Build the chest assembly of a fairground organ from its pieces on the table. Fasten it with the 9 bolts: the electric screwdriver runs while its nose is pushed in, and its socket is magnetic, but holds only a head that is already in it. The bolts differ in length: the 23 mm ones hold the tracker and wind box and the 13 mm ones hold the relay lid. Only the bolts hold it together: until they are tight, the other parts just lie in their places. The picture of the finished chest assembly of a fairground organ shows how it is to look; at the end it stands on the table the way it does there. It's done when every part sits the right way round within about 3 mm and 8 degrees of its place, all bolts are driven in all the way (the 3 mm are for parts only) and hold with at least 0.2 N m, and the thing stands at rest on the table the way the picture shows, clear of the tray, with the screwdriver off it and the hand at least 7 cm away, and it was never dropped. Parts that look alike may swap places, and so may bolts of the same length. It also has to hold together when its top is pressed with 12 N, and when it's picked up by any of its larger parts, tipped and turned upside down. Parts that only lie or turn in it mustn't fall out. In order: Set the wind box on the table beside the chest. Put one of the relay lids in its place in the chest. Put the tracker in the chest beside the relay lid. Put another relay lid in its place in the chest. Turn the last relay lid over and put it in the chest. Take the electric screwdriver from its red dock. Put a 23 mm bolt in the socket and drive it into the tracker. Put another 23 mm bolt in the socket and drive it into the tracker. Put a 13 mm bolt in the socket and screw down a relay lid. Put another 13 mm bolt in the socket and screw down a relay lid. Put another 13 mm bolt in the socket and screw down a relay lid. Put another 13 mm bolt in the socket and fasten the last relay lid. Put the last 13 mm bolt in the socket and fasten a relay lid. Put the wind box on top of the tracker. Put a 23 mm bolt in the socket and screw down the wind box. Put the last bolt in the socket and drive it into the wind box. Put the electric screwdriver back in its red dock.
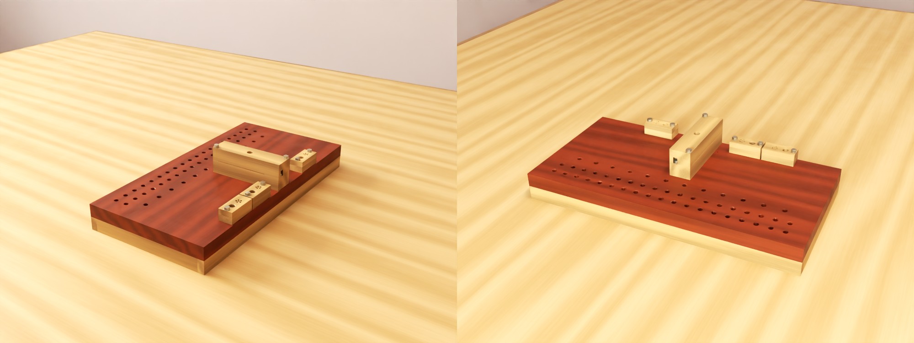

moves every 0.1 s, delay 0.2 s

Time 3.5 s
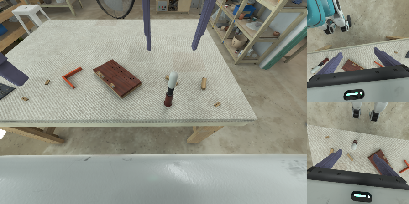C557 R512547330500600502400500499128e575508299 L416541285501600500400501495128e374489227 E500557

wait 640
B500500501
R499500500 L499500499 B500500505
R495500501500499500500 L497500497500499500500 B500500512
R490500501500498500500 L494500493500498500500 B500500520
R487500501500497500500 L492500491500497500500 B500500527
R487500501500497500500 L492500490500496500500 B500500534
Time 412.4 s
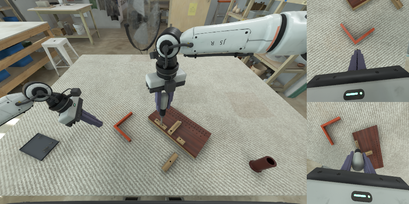C547 R509593325501600498594500535034e578513297 L438621319541591508537492408002e370561249 E500548

L546496515503503492500
L546496514503503492500
L546496514504502493500
L546496514504502493500
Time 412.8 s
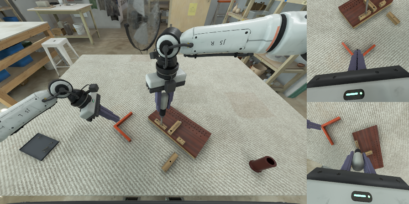C547 R509593325501600498594500535034e578513297 L458619326551585509532491406002e379569259 E500548

L546495514504503493500
L545494515504503493500
L545494515504502492500
L544495514504502492500
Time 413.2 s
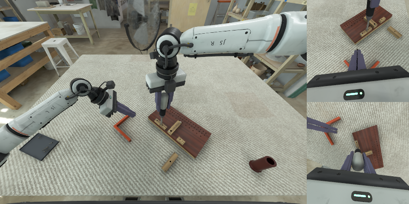C547 R509593325501600498594500535034e578513297 L478617332560579511527493404002e389575267 E500548

L543496514504502493500
L539498513504502494500
L529506510503501495500
L518514506502500497500
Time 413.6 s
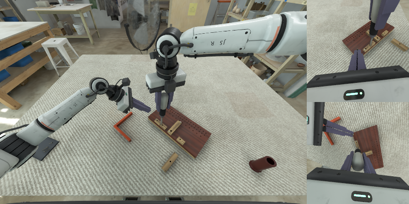C547 R509593325501600498594500535034e578513297 L498614338569571513522496403002e400580274 E500548

L508520502501500498500
L501521500
L499518500
L499514500
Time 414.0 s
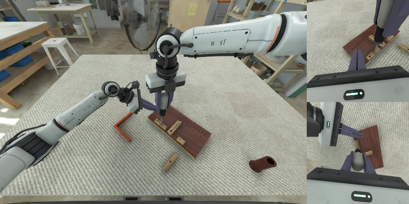C547 R509593325501600498594500535034e578513297 L507619341573567514521498402002e407583276 E500548

L500509500
L500506500
L499505500
L499505500
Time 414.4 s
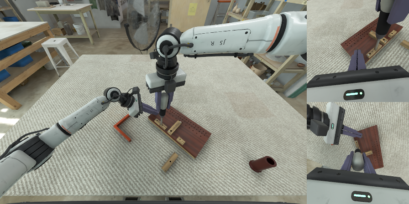C547 R509593325501600498594500535034e578513297 L507625341573567514521498402002e408585274 E500548

L500505500
L500504500
L500503500
L500503501
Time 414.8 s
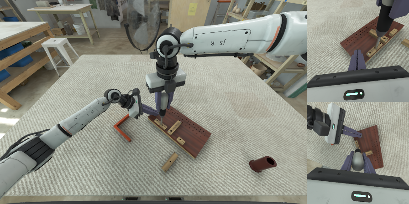C547 R509593325501600498594500535034e578513297 L507627341573567514521498402002e408586274 E500548

hold
L499503500
hold
hold
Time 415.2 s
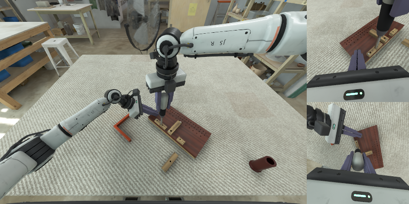C547 R509593325501600498594500535034e578513297 L507628341573566514521498402002e408586274 E500548

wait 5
R500503500
hold
R500504501
hold
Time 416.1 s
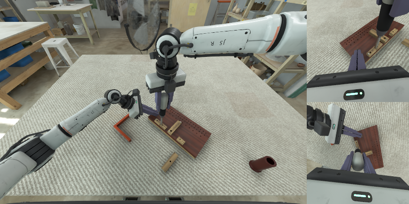C547 R509593325501600498594500535034e577513297 L507628341573566515521498402002e408586273 E500548

hold
hold
R500503500
hold
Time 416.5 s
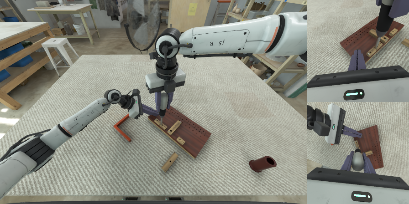C547 R509594325501600498594500535034e577514297 L507628341573566515521498402002e408586273 E500548

hold
hold
hold
hold
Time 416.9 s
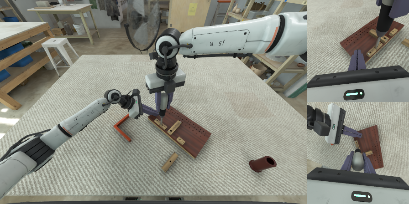C547 R509594325501600498594500535034e577513297 L507628341573566515521498402002e408586273 E500548

R501504500
hold
hold
hold
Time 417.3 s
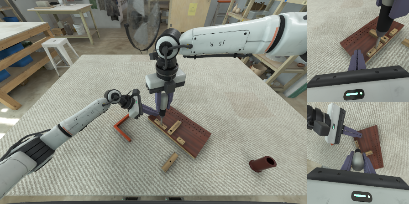C547 R509594325501600498594500535034e577514297 L507628341573566515521498402002e408586273 E500548

hold
R500504501
hold
R500503501500501500500
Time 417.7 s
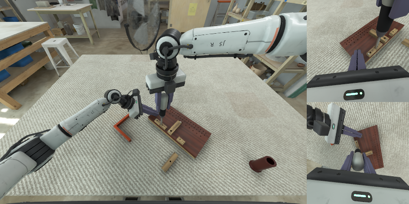C547 R509594325501600498593500536034e578514297 L507628341573566515521498402002e408586273 E500548

hold
hold
hold
hold
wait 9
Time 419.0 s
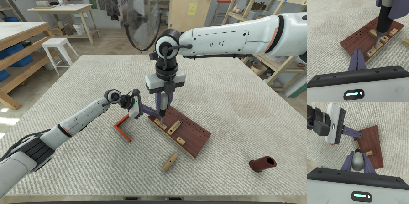C547 R509594325501600498594500535034e577514297 L507628341573566515521498402002e408586273 E500548

hold
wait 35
R501502500500499500500
R500500500500498500500
R500498500500498500500 L499502500
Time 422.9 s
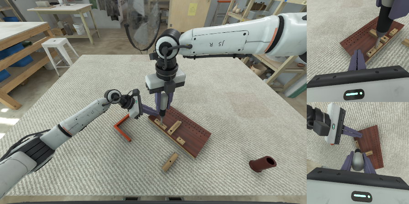C547 R509594325501600498594500535034e577514297 L507628341573566515521498402002e408586273 E500548

R500495500500498500500 L499501500
R500491500 L499497500
R499485500500499500500 L499492500
R499482500 L499487499
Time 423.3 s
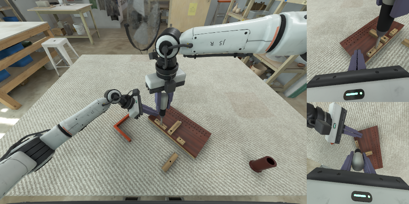C548 R509593325501600498593500538034e577513297 L507628341573566514521498402002e408586273 E500548

R500482498500500502500 L498484497
R500483495500500506500 L494484492500501501500
R500485492499500511500e526498490 L489485486500502501500
R501486488498501517500 L483488478499502501500
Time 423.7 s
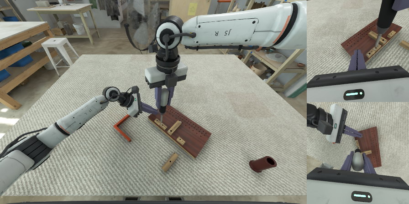C548 R509586325500600498592501539034e579511296 L506623340573567514521498402002e406584274 E500548

R500486484498502522500 L479490471499503501500
R500486480498501526500 L477490467500504501500
R500488480498501526500 L476491465499504501500
R498491482497501524500 L475491466499504501500
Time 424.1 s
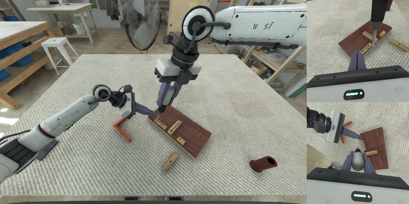C548 R509580320475597497590524537034e595512290 L499616331572568512519498402002e397582269 E500548

R496495485497501520500 L475491467499504501500
R494501490498500514500 L477492471499503501500
R493505493499500508500 L481494476499503501500
R493506497 L488496484
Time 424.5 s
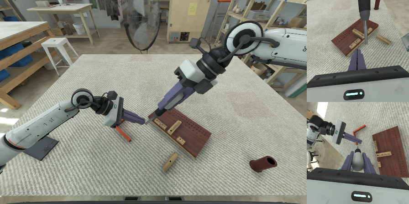C548 R508576312442582494576556534034e614524279 L488612316571570509514498401002e385578259 E500548

R495504498 L493498490
L497499495500501500500
R500500500
R500500500500500501500
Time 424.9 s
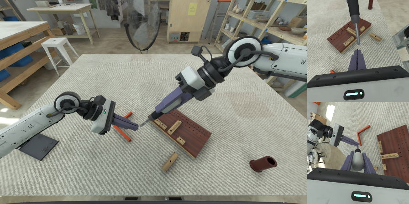C548 R505578310437577494572561534034e615527278 L482610308571570506511498401002e379574253 E500548

hold
hold
hold
hold
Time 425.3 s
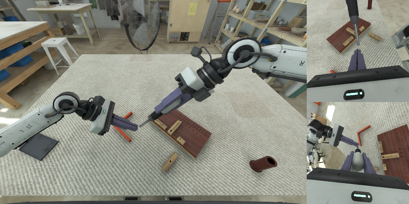C548 R505579310436577494571562534034e615528278 L482610308571571506510498401002e378574253 E500548

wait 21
R500499501
R498501502
R496503503
R495504504
R495503503 L500499500
R496503501
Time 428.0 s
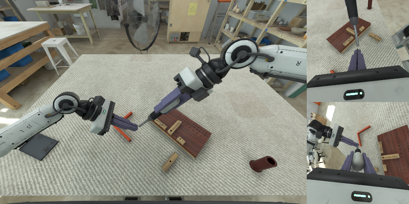C548 R504579311436577493571562534034e614528279 L482610308571571506510498401002e378574253 E500548

R498503500
R499502500
R499501500
hold
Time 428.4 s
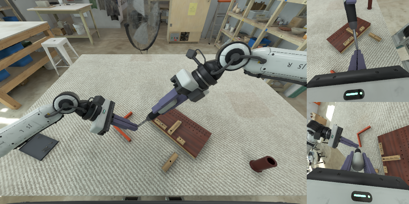C548 R503581311436577493571562534034e613528281 L482610308571571506510498401002e378573253 E500548

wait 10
R499500500
R498501500
R496503499
R494505499
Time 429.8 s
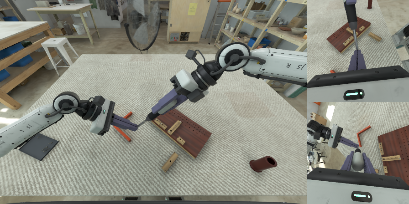C548 R502581311436577493571562534034e613529281 L482610308570571506510498401002e378573253 E500548

R494505499
R495503499
R497502499
hold
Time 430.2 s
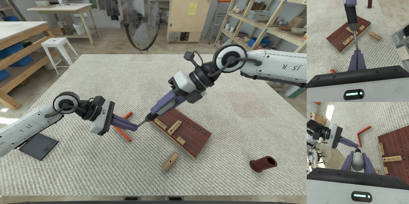C548 R501583311437577493571561534034e612529282 L481611308570571506511498401001e378573253 E500548

R499500500
R501498500
R501497500
R501498500e500495499
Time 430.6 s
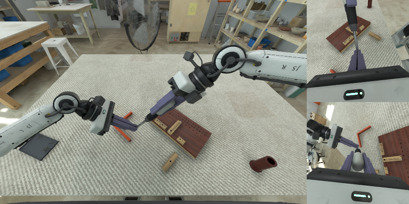C548 R501583311437577493571561534034e612529282 L481611308570571506510498401002e378573253 E500548

hold
R500499500
hold
hold
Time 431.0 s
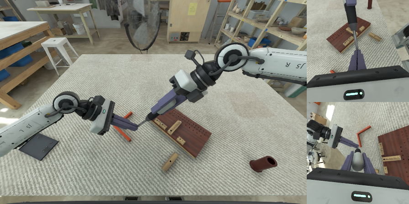C548 R502582311437577493571562534034e612527281 L482610308570571506510498401002e378573253 E500548

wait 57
L500500500500500500515
hold
hold
hold
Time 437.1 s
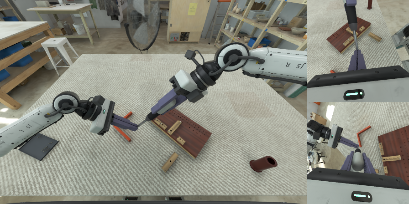C548 R502582311436577493571562534034e612527281 L482610308571571506510498401002e378573253 E500548

hold
L499500500
R501498500 L497499500
R502496500 L495496500
R504495501 L493494499
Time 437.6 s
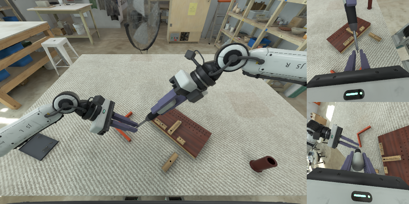C548 R502582311436577493571562534034e612527281 L482610308571571506510498401017e378573253 E500548

R506495501500500498500 L490493499498498500500
R508495502500500494500 L486494499496494501500
R509497505501500488500 L479497500491488501500
R510501507502500481500 L473501500486482501500
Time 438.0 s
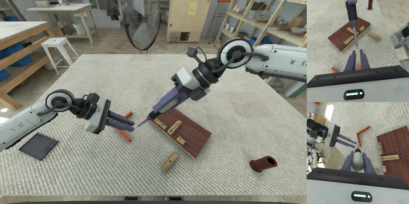C548 R504580312438579494573560534034e613527280 L478607308570571506513496401017e376571252 E500548

R512503509502500476500 L467504501482476502500
R515504511502500473500 L462505502479471502500
R516505511502500473500 L460505502477469501500
R514507509502500476500 L460505503478468501503
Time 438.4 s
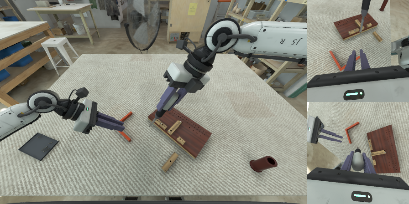C548 R509581315465594496587534535034e604517286 L465608309566574511543475413017e371565246 E500548

R510509507502501482500 L461505503479468501500
R506510504501500488500 L462505503479468500500
R503509502 L461505502480467500495
R501507501500500499500 L459506501481466499500
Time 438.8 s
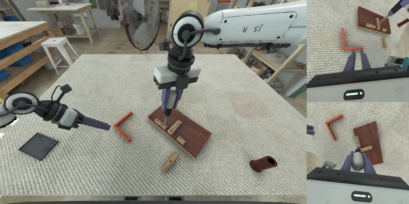C548 R514585319498600498594503535034e587509292 L447610311559579515576452455020e365554237 E500548

R501503500 L460506500482466498500
L461507500482466498505
L460507501482466498514
L459506501483465497500
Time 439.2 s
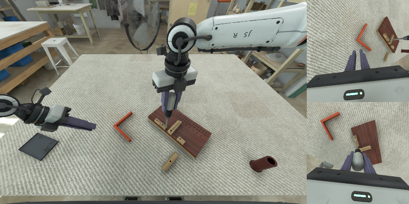C548 R515587319500600498594500535034e585509293 L429613312552583521583445513015e362542230 E500548

L460505501485465497500
L460505501485465497488
L460506501486464496500
L460506501487464495500
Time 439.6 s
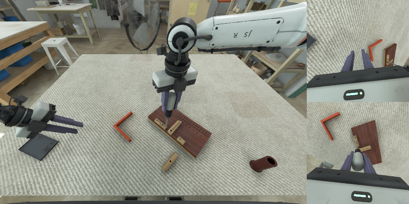C548 R515587319500600498594500535034e585509293 L410616313544586525558451565029e361531226 E500548

L459505501488464495500
L459505502488463495500
L460505502489463494500
L460505502490464493500
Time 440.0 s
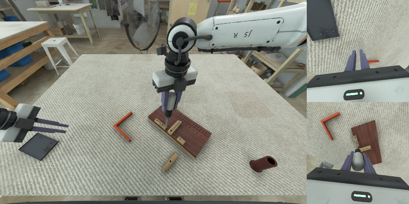C548 R515587319500600498594500535034e585509293 L391619313536588530509465593015e362525224 E500548

L460506501491463493500
L460507501492463493500
L460506501493463492500
L460506502493463492500
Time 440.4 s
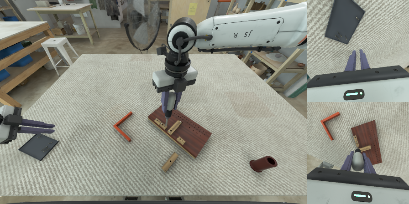C548 R515587319500600498594500535034e585509293 L373622313528590535453481586015e362522224 E500548

L462507502494465493500e499506501
L466508501496468493500
L473510500497475494500
L481513499498482496500
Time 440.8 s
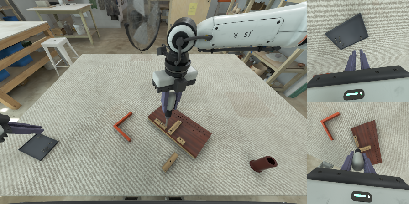C548 R515587319500600498594500535034e585509293 L356625312519590539414496550015e362523224 E500548

L490512500499490498500
L497509500
L500505500
hold
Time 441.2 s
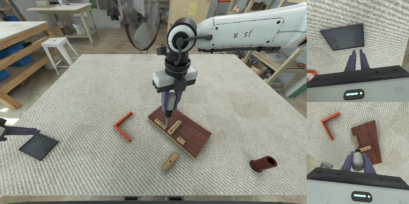C548 R515587319500600498594500535034e585509293 L349630312515590540404503529015e362526225 E500548

hold
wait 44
L500500499500500500494
hold
L500501499500501500500
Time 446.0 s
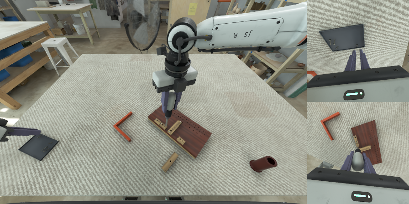C548 R515587319500600498594500535034e585509293 L349631312515590540404502529015e362527226 E500548

L500503499500503500500
L500505499500503500500
R500500500 L500505500500503500500
R500502500 L500505500500503500500
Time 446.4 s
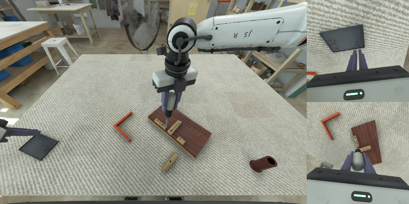C548 R515587319500600498594500535034e585509293 L349632312516590540405502532008e362528226 E500548

R501503500 L500505500500503500500
R501504500 L500505499500503500500
R500504500 L500507499
R500503500 L500508499
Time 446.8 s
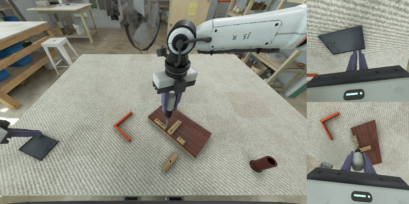C548 R515589319500600498594500535034e585510293 L349634312518590539407502536008e361531226 E500548

R500501500 L500507500
R500502500 L500505500
hold
L499501500
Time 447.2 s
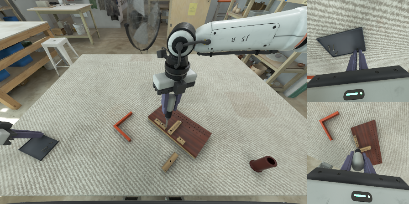C547 R515589320500600498594500535034e585510294 L349637312518590539407503537008e361533227 E500548

R500502500 L499501500500501500492
hold
hold
hold
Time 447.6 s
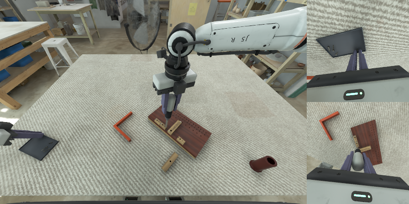C547 R515590320500600498594500535034e585510294 L349638312518590539407503538008e361534227 E500548

hold
hold
L501501500500500500500
hold
hold
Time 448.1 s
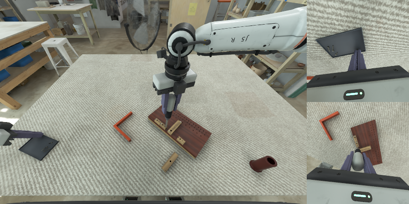C547 R515590320500600498594500535034e585510294 L349638312518590539407502538002e361534227 E500548

hold
hold
hold
hold
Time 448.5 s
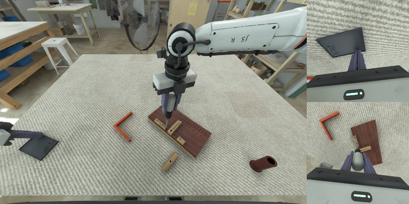C547 R515590320500600498594500535034e585510294 L349638312518590539407502538002e361534227 E500548

R500497500500500499500
R500495500
R500494500
R500495500
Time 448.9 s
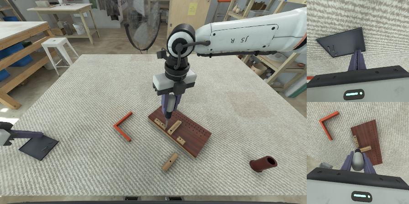C548 R515590320500600498594500535034e585511294 L349638312518590539407502538002e361534227 E500548

R499498500
R499501500
R499503500
R500503500
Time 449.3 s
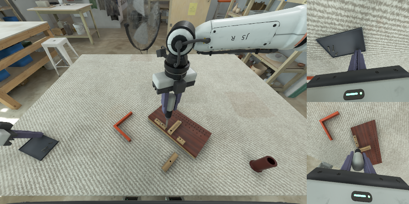C548 R515589320501600498594500535034e584510294 L349638312518590539407502538002e361534227 E500548

R500503500
R500503501
hold
hold
